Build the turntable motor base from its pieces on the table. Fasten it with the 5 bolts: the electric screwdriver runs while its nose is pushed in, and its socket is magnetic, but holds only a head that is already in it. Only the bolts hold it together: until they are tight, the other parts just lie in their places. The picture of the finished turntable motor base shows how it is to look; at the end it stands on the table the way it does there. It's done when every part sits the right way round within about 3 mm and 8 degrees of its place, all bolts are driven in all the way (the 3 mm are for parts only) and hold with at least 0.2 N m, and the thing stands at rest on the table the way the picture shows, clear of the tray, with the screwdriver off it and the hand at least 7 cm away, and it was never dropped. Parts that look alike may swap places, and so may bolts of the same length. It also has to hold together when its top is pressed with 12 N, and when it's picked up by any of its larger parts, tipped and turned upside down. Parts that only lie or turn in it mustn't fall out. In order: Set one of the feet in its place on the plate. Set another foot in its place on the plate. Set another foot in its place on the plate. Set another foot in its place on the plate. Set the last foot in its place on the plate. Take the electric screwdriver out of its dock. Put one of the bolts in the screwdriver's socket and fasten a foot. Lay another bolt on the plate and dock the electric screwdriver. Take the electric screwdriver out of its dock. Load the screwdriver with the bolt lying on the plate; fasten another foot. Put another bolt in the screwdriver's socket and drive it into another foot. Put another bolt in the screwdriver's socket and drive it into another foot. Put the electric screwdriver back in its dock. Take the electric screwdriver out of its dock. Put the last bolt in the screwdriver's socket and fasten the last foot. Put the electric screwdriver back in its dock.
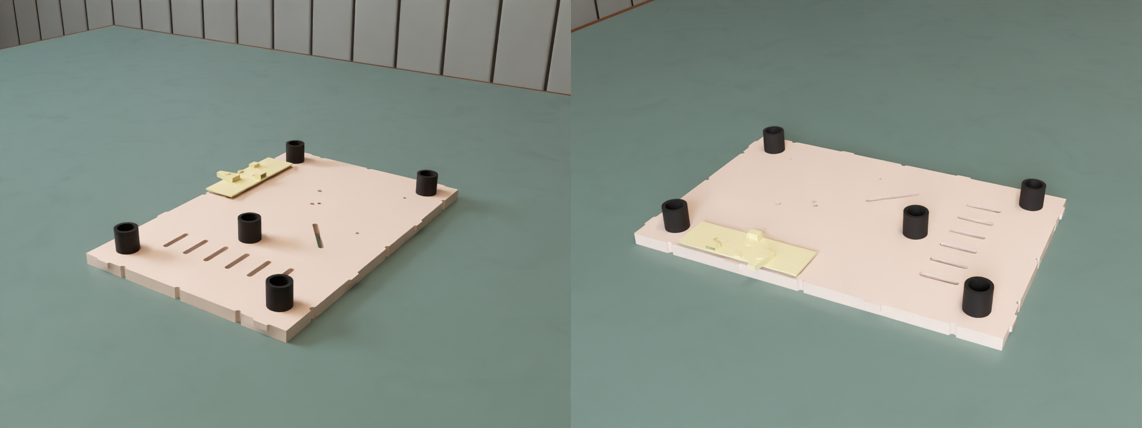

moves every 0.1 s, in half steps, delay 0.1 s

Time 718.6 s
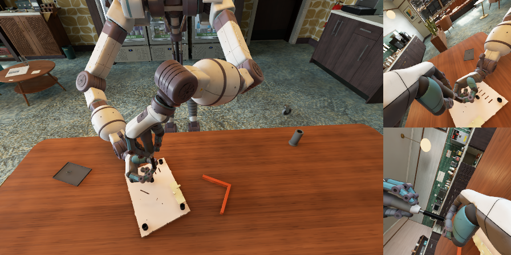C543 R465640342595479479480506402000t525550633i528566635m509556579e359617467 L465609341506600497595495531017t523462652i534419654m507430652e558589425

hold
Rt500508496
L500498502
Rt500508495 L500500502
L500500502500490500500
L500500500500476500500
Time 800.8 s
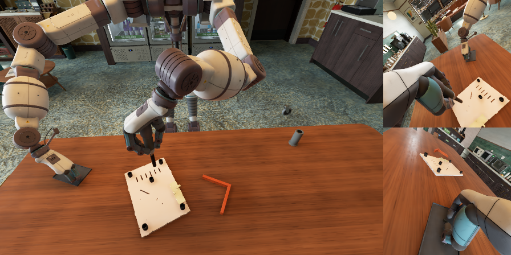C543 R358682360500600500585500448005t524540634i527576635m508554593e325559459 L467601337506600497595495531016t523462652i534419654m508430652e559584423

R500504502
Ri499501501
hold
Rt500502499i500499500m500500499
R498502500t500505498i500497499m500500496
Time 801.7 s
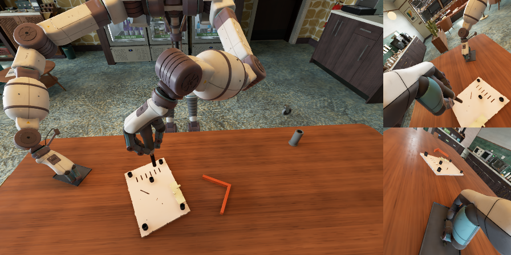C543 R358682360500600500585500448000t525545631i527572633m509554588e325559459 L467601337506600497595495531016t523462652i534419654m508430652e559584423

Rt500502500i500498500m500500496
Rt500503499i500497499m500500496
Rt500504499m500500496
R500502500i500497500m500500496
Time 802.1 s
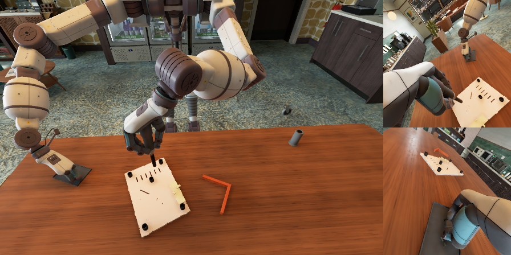C543 R358682360500600500585500448000t525547631i528570633m509554583e325559459 L467601337506600497595495531016t523462652i534419654m508430652e559584423

Rt500502500i500498500m500501497
R500504500t500502500i500498500m500501498
Rt500503499i500498500
R500502502m500501499
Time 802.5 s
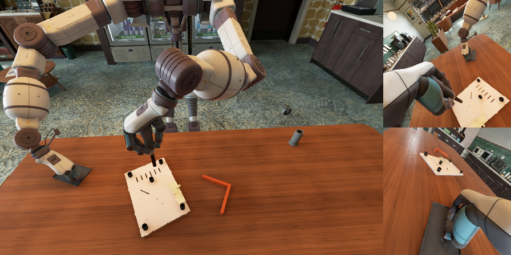C543 R358682360500600500585500448000t525548632i528568633m509555579e325559459 L467601338506600497595495531016t523462652i534419654m508430652e559584423

Rt500504499i500498500
Ri500497499
R500504500
Rt501500500i500499500m500499502
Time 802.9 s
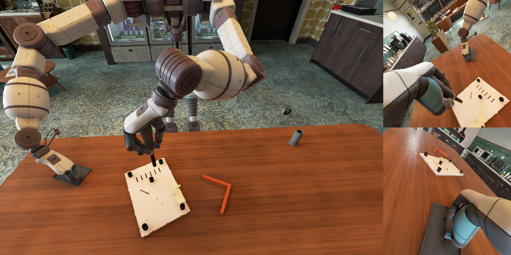C543 R358682360500600500585500448000t524550631i528568634m509556579e325559459 L467601338506600497595495531016t523462652i534419654m508430652e559584423

Rm500499503
Rm500499504
Rt500501500i500499500
Rm500500502
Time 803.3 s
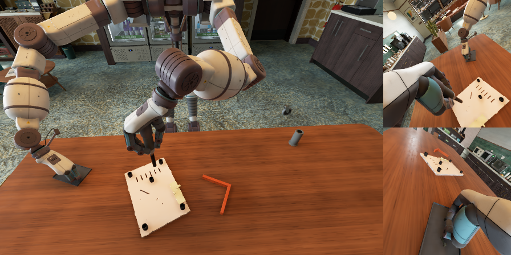C543 R358682360500600500585500448000t525549632i528568634m509555582e325559459 L467601338506600497595495531016t523462652i534419654m508430652e559584423

Re496536525
Rm500500501
Ri500498499
R498502502
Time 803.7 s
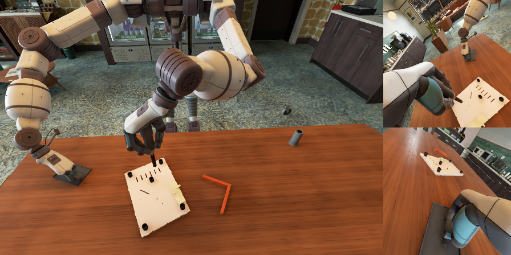C543 R358682360500600500585500448000t524549632i528568634m509555584e324564462 L467601338506600497595495531016t523462652i534419654m508430652e559584423

hold
hold
hold
hold
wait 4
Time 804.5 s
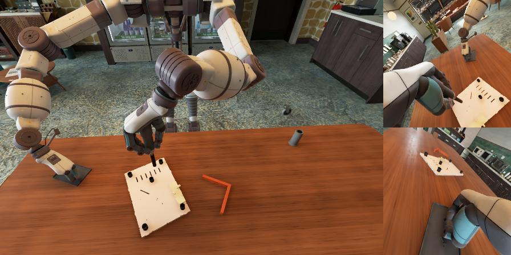C543 R358682360500600500585500448000t524549632i528568634m509555584e324564462 L467601338506600497595495531016t523462652i534419654m508430652e559584423

hold
R500498500
R500490500
R500486500
R500484500
hold
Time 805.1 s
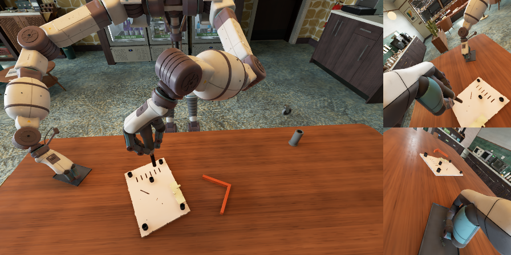C543 R358680360500600500585500448000t524549632i528568634m509555584e324563462 L467601337506600497595495531016t523462652i534419654m508430652e559584423

R500494500
hold
hold
hold
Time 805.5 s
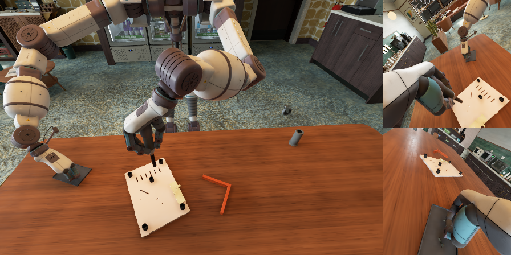C543 R358679360500600500585500448000t524549632i528568634m509555584e323562463 L467601337506600497595495531016t523462652i534419654m508430652e559584423

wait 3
Rt500501501m500500499
Rt500500501i500499500
Rm500500501
Ri500500501m500500502
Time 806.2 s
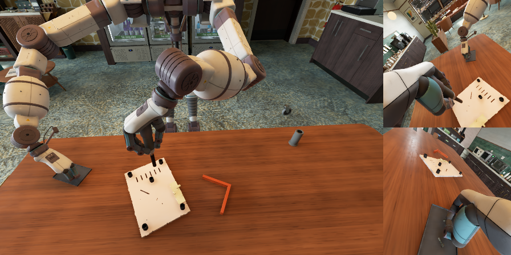C543 R358679360500600500585500448000t524549633i528568634m509555583e323562463 L467601337506600497595495531016t523462652i534419654m508430652e559584423

Rm500500503
Rm500500503
Rm500499503
Rt500501499i500499499m500499503
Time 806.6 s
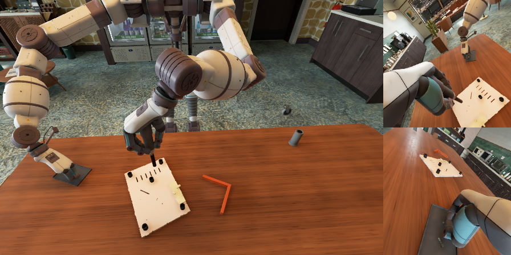C543 R358679360500600500585500448000t524549633i528568635m509555586e323562463 L467601337506600497595495531016t523462652i534419654m508430652e559584423

Rt500504498i500496498m500500501
Rt501506497i501494497m500501497
Rt501507497m500500496
Ri501493496m500500496
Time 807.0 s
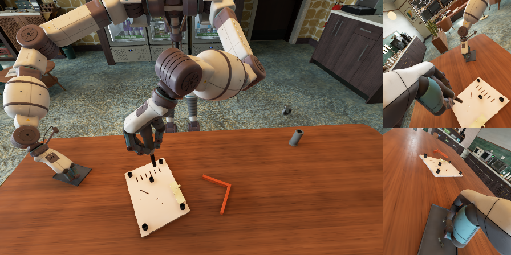C543 R358679360500600500585500448000t524550632i528567635m509555586e323562463 L467601337506600497595495531016t523462652i534419654m508430652e559584423

Rt501508496m500500496
Rm500500496
Rm500500497
Rm500501497
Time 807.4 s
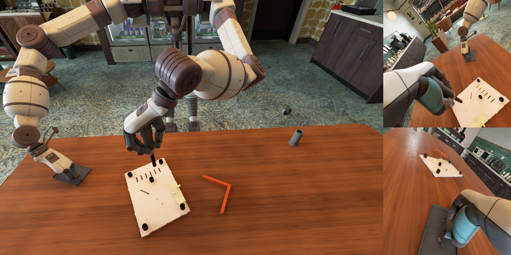C543 R358679360500600500585500448000t524550633i528567635m509555582e323562463 L467601337506600497595495531016t523462652i534419654m508430652e559584423

hold
hold
hold
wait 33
R500492500t502508496
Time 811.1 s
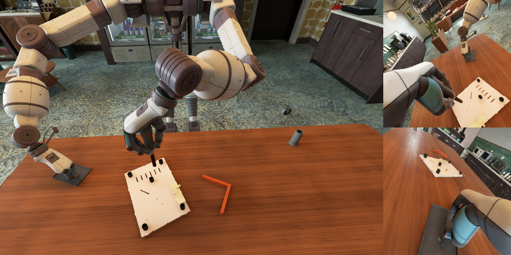C543 R358679360500600500585500448000t524550633i528567635m509556579e323562463 L467601337506600497595495531016t523462652i534419654m508430652e559584423

R500476500
R502454500
R506432501504500497500
R524426497509504493500
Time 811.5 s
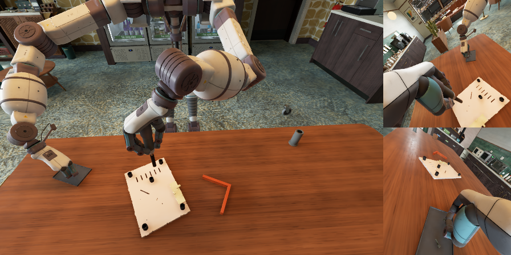C543 R358673360500600500585500448000t524551633i528567635m509556579e322559464 L467601337506600497595495531016t523462652i534419654m508430652e559584423

R551438489516510488500
R576460483524514482500
R586474479527516480500
R586482479527518478500
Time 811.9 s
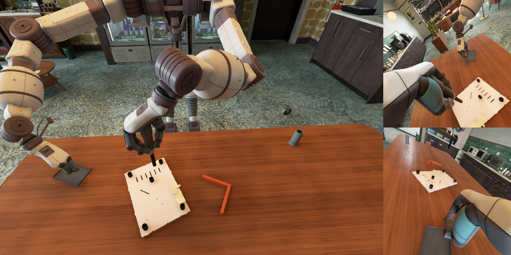C543 R372661357511598514580499440000t524551633i528567635m509556579e323555460 L467601338506600497595495531016t523462652i534419654m508430652e559584423

R586484481525518476500
R583486484525518476500
R577486487523518476500
R573488485521518475500
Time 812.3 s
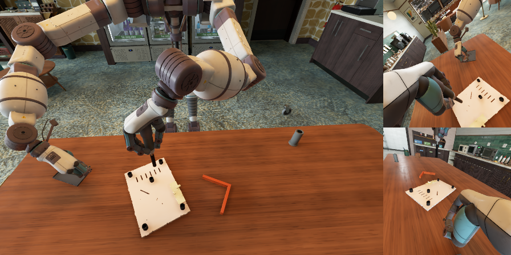C543 R387658355527592527573498432000t524551633i528567635m509556579e328558454 L467601337506600497595495531016t523462652i534419654m508430652e559584423

R569490486520518473500
R563494489518520471500
R559494489516520471500
R551492493514522472500
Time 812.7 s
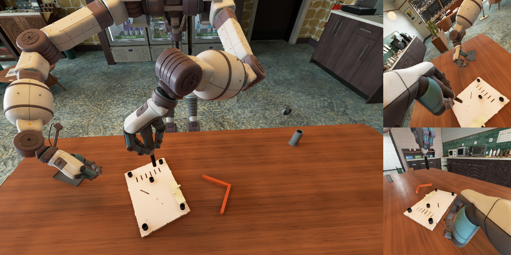C543 R403656352550580534561495421000t524551633i528567635m509556579e333564449 L467601337506600497595495531016t523462652i534419654m508430652e559584423

R549492493512522470500
R548496495510522468500
R548496495510522468500
R546496495510522468500
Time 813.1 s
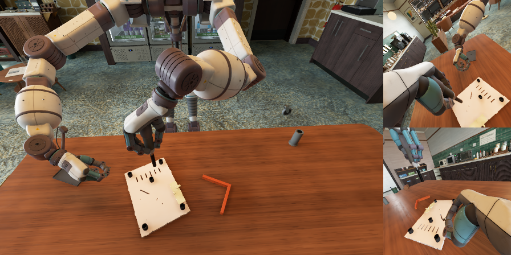C543 R413654350568566531549490414000t524551633i528567635m509556579e335570450 L467601338506600497595495531016t523462652i534419654m508430652e559584423

R546496493510522470500
R546498495510522470500
R548498497510522468500
R548498497510522468500
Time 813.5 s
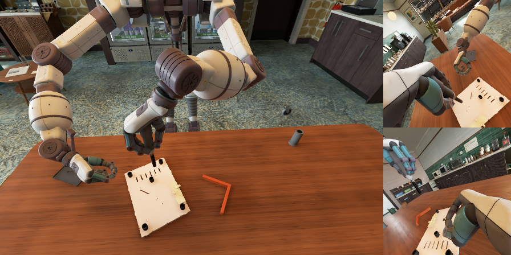C543 R424652348586546523532488406000t525551633i528567635m509556579e337580454 L467601337506600497595495531016t523462652i534419654m508430652e559584423

R548498497510522468500
R550496497510522470500
R550498497512522470500
R548498497510522468500
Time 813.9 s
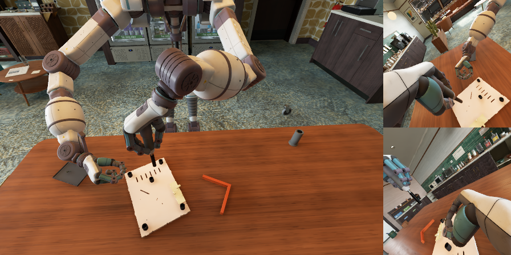C543 R434650347596525512515490402000t525551633i528567635m509556579e340590458 L467601337506600497595495531016t523462652i534419654m508430652e559584423

R550498497510522468500
R550498497510522468500
R552496496510522468500
R552498498512522470500
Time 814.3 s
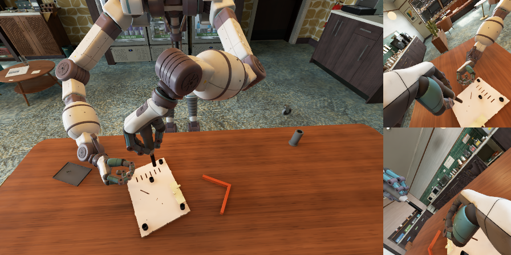C543 R443649345600506501501495400000t525551633i528567635m509556579e345600462 L467601337506600497595495531016t523462652i534419654m508430652e559584423

R552498498512522470500
R554492496510522470500
R562484495508520473500 Lt504470489
R564474493507516479500
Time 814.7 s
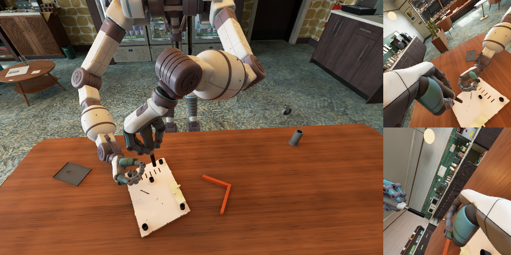C543 R453647344598486486486504401000t525551633i528567635m509556579e354613469 L467601337506600497595495531016t523462652i534419654m508430652e559584423

R557464492504510487500
R544464494
R530470496
R516484498
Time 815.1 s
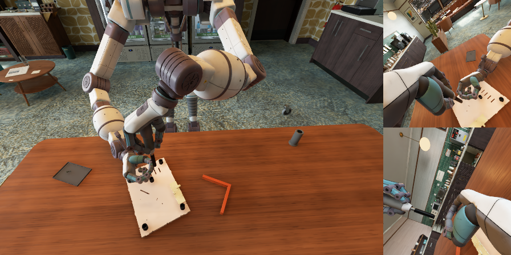C543 R463640342596479480481507402000t525551633i528567635m509556579e362621472 L467601337506600497595495531017t523462652i534419654m508430652e559584423

R506492499
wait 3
Lt503470489
hold
hold
